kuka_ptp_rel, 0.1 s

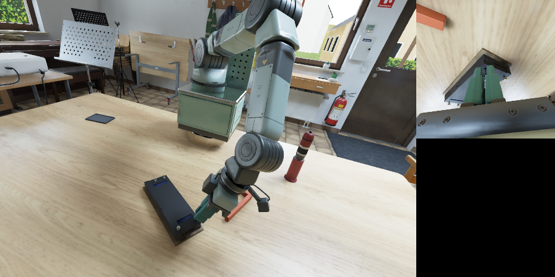R joints -43 64 -18 86 -13 40 120, 491 165 58, 12 -41 -91, 97 25 2, 8. Camera 804 250 458, -84 -25 -49, -35 93 12

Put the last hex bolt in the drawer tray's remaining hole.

PTP_REL {A1 -0.08, A2 -0.02, A3 -0.07, A4 0.13, A5 -0.01, A6 -0.24, A7 0.12}
GRIP(0.3)
